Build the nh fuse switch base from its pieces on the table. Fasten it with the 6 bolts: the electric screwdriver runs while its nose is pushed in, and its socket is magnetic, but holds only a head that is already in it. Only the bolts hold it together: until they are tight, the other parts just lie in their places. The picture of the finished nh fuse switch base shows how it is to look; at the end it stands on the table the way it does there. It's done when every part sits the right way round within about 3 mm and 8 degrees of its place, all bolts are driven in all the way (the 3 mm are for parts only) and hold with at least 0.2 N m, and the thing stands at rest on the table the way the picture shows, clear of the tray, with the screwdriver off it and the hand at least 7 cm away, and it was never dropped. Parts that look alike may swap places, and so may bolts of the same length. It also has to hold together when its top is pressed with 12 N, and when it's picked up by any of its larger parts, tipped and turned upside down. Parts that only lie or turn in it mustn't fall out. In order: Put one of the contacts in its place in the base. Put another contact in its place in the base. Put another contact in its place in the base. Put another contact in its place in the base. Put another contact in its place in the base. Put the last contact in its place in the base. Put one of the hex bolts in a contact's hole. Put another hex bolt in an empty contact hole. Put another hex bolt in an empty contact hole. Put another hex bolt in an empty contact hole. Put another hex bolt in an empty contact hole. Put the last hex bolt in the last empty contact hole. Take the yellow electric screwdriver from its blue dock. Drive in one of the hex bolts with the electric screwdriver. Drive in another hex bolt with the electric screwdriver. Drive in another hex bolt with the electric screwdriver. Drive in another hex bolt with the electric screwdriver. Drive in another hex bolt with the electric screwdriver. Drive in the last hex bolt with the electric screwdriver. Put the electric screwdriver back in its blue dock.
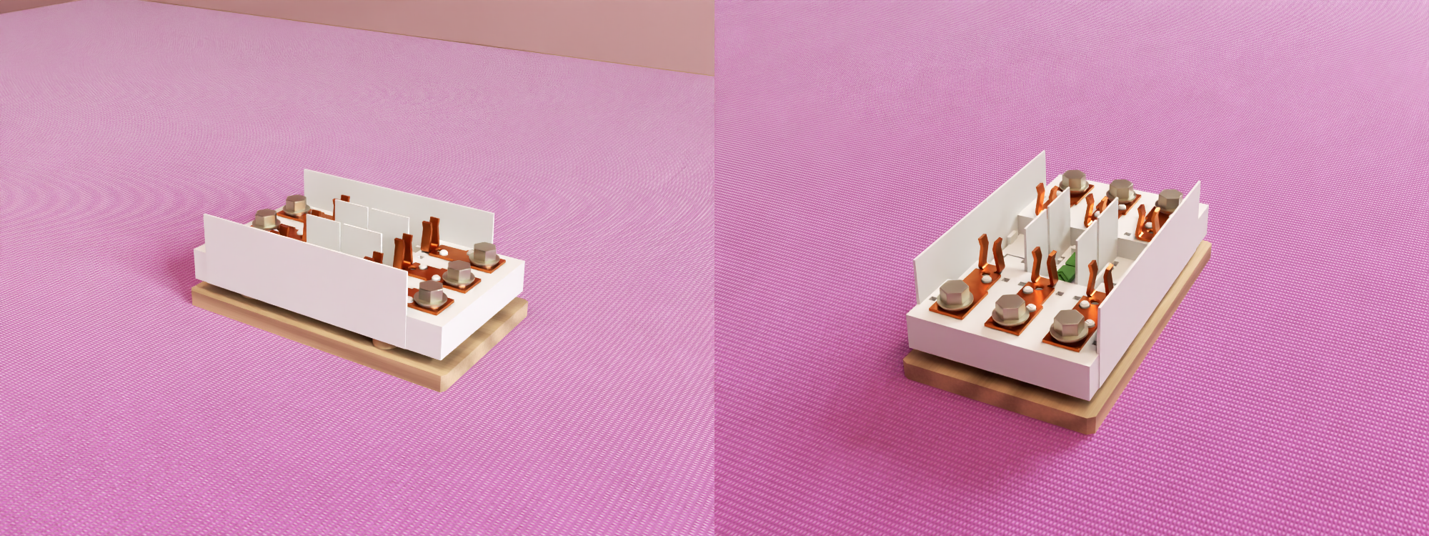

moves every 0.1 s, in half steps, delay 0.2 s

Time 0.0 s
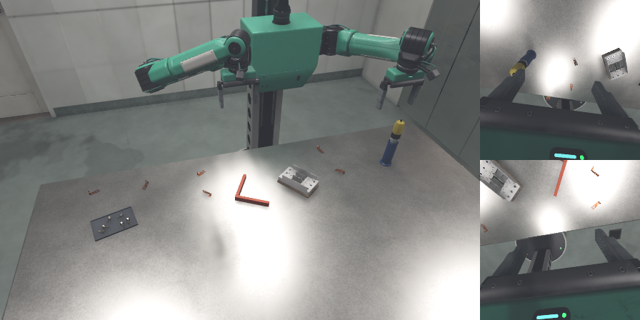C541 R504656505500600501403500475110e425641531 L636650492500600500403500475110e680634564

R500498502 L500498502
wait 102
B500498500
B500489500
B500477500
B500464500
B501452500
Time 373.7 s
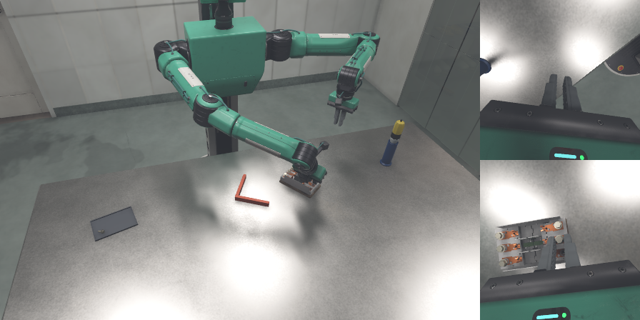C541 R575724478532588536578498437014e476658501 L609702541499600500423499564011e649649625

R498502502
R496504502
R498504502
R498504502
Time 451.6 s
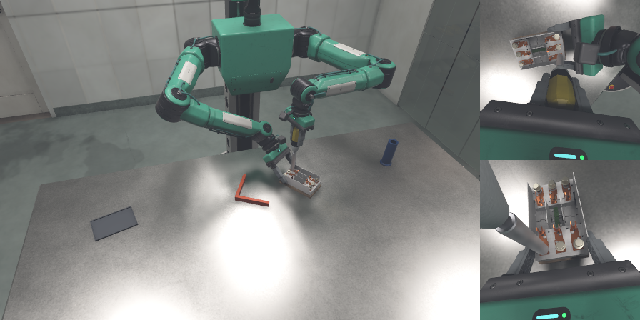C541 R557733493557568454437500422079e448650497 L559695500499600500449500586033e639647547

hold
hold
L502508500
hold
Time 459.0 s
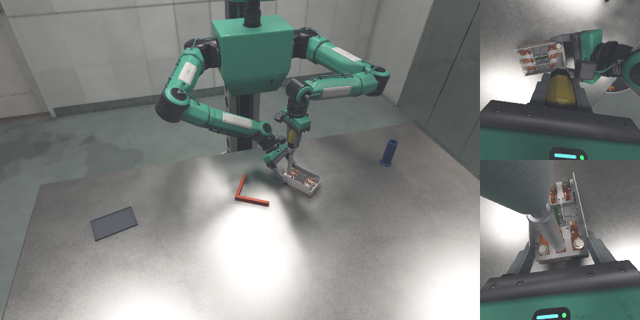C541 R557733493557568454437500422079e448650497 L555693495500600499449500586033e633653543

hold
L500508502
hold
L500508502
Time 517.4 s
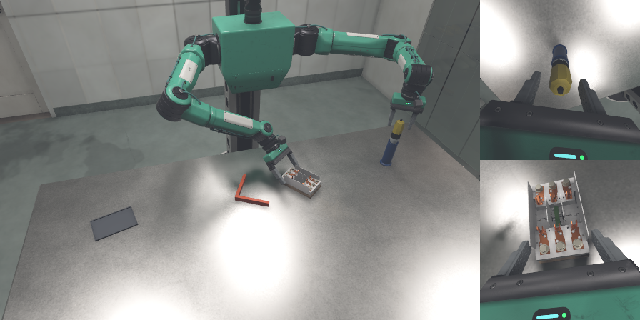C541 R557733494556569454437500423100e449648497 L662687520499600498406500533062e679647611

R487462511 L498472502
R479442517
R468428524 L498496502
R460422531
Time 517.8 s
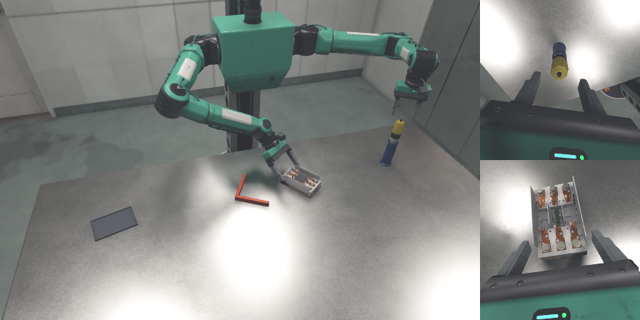C541 R556728495556570455437500423100e447644497 L662678520499600498406500533062e679645610

R457424537e461440514
R456430535 Le498494496
R462444532
R473460522
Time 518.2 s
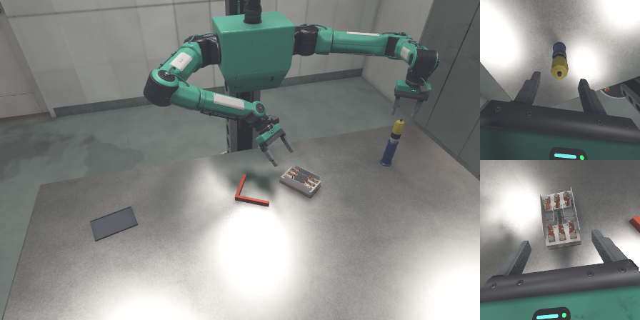C541 R549712501556569454437500423100e439633499 L662678520499600499406499533062e679646610

R483480513
hold
hold
hold
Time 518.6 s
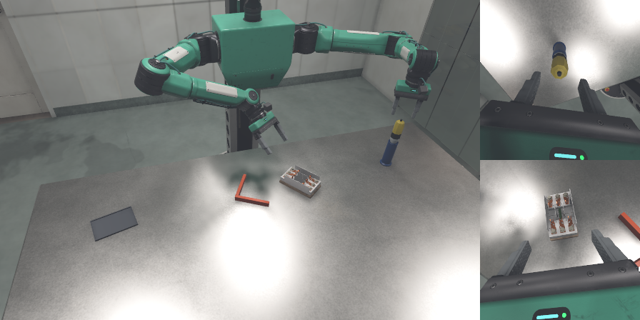C541 R543704506556569454437500423100e433626501 L662678520499600499406500533062e679645610

hold
hold
hold
hold
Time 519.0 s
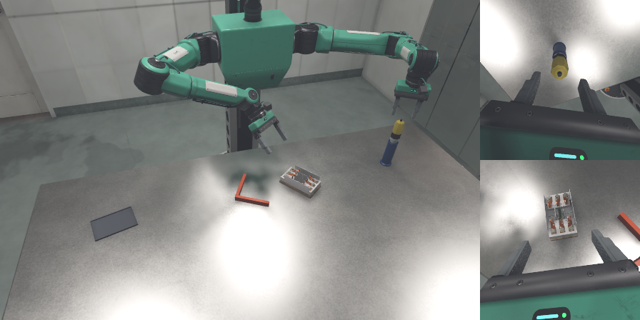C541 R543703505556570454436500423100e433625501 L662678520499600499406500533062e679645610

hold
hold
hold
hold
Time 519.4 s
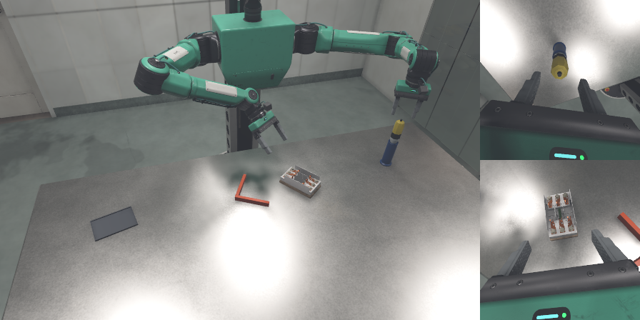C541 R543703505556570455437500423100e433625501 L662678520499600499406500533062e679645610

done
